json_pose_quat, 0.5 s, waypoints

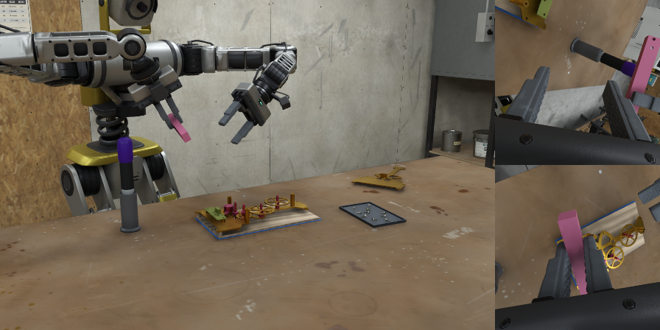R 391 -95 240, 3 49 -87, 40 80 46, 14. L 438 44 205, 1 -79 -61, 0 -61 79, 56. Base. Camera 1396 -805 450, -70 67 -25, 69 72 -1
{"right": {"position": [0.391, -0.095, 0.240], "rotation": [0.038, -0.199, -0.947, -0.250], "gripper": 0.014}, "left": {"position": [0.438, 0.044, 0.205], "rotation": [0.441, 0.898, 0.001, 0.007], "gripper": 0.056}, "base": [0.000, 0.000, 0.000]}

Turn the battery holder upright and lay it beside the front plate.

{"right": {"position": [0.400, -0.014, 0.189], "rotation": [0.001, -0.022, -0.955, -0.297], "gripper": 0.000}, "left": {"position": [0.433, 0.027, 0.200], "rotation": [0.458, 0.889, -0.001, 0.002]}}
